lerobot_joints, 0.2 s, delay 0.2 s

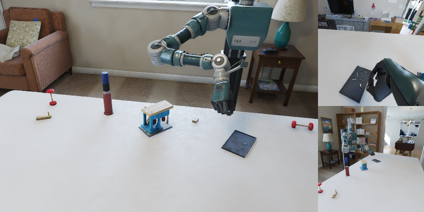R joints 54 48 -71 121 25 -72 108, 538 -64 108, 20 45 -87, 91 -42 0, 0, tips 18 39 106, 19 52 108, 7 43 71, -10 41 63, -21 40 57. Torso joints 650. Base. Camera 1442 -235 662, -85 -12 -51, -15 99 1
{"j1.pos": 54.3, "j2.pos": 48.5, "j3.pos": -70.9, "j4.pos": 121.2, "j5.pos": 25.3, "j6.pos": -71.7, "j7.pos": 107.7, "grip.pos": 0, "thumb_x.pos": 17.7, "thumb_y.pos": 39.4, "thumb_z.pos": 105.8, "index_x.pos": 19.1, "index_y.pos": 52.0, "index_z.pos": 107.8, "middle_x.pos": 6.6, "middle_y.pos": 43.4, "middle_z.pos": 70.9, "ring_x.pos": -9.6, "ring_y.pos": 41.0, "ring_z.pos": 63.1, "little_x.pos": -21.3, "little_y.pos": 40.0, "little_z.pos": 57.1, "t1.pos": 649.8, "forward.pos": 0.0, "left.pos": 0.0, "turn_left.pos": 0.0}

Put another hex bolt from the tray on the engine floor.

{"j1.pos": 47.4, "j2.pos": 45.0, "j3.pos": -74.6, "j4.pos": 114.7, "j5.pos": 14.4, "j6.pos": -67.1, "j7.pos": 113.3, "grip.pos": 0, "thumb_x.pos": 17.8, "thumb_y.pos": 40.1, "thumb_z.pos": 105.4, "index_x.pos": 19.0, "index_y.pos": 51.1, "index_z.pos": 107.9, "middle_x.pos": 6.6, "middle_y.pos": 43.5, "middle_z.pos": 70.3, "ring_x.pos": -9.6, "ring_y.pos": 40.9, "ring_z.pos": 62.3, "little_x.pos": -21.2, "little_y.pos": 40.0, "little_z.pos": 57.2, "t1.pos": 647.9, "forward.pos": 0.0, "left.pos": 0.1, "turn_left.pos": 0.0}
